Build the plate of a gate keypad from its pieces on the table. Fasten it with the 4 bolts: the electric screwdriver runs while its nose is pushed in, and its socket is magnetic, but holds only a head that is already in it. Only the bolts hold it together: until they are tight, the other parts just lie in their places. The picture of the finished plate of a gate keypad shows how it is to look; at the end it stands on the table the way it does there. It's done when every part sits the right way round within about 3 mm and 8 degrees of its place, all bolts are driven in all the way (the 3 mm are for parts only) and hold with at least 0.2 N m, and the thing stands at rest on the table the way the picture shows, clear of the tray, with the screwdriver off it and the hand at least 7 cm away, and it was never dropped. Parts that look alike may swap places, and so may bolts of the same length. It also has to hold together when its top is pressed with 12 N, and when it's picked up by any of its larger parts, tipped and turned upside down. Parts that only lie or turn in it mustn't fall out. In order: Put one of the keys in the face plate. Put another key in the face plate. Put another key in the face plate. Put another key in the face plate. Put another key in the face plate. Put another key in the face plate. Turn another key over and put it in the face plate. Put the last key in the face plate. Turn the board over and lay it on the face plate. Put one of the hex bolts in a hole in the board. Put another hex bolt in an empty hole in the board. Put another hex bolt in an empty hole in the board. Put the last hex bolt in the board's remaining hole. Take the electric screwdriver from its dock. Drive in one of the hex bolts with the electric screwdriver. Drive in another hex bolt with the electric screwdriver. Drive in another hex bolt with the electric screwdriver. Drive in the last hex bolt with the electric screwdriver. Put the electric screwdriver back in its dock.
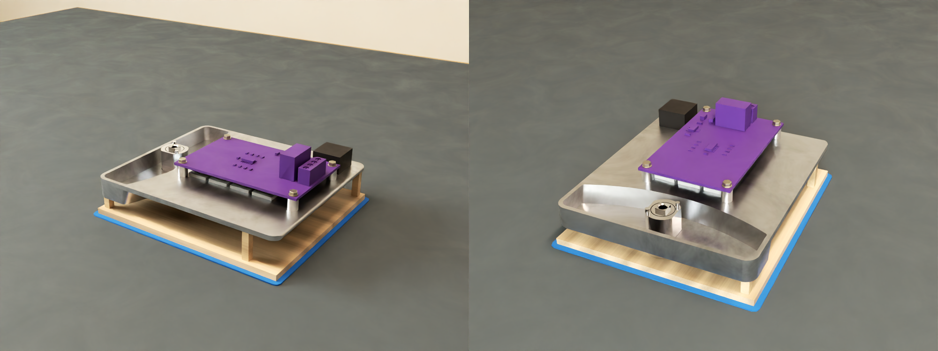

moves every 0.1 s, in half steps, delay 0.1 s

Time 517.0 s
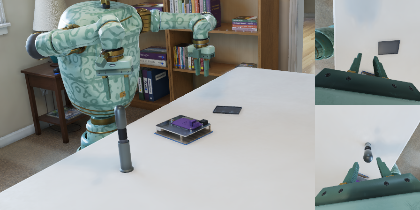C519 R458612592503600504401503511052e395572623 L536637731500600494579496439034e551593801

done
